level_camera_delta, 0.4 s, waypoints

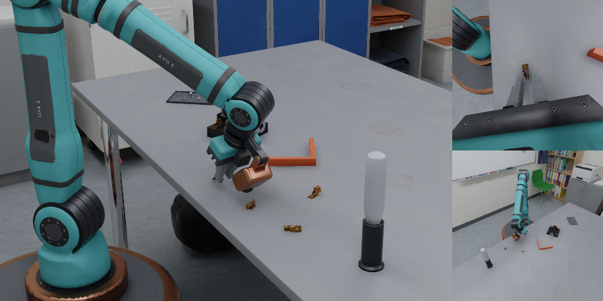R -29 734 1566, -27 88 39, 83 0 56, 18. Base. Camera 764, -1 40 92, 100 3 0

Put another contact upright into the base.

R500510500500502500500 B500500500
